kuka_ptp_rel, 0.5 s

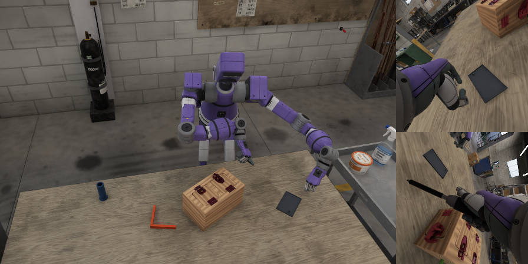R joints 107 10 -89 118 35 -101 48, 450 63 198, 33 -41 -85, 75 66 -3, 0, tips 65 96 78, 21 30 72, 6 27 61, -11 24 56. L joints 68 58 -25 66 88 -73 -51, 553 439 129, 0 1 -100, -76 65 1, 7, tips 17 -31 106, 18 -63 108, 6 -43 74, -10 -40 66. Torso joints 416. Base. Camera 1588 -211 1386, -76 3 -64, 1 100 3

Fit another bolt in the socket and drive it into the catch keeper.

R: PTP_REL {A1 7.73, A2 9.10, A3 -0.66, A4 7.50, A5 0.94, A6 9.83, A7 -16.63}
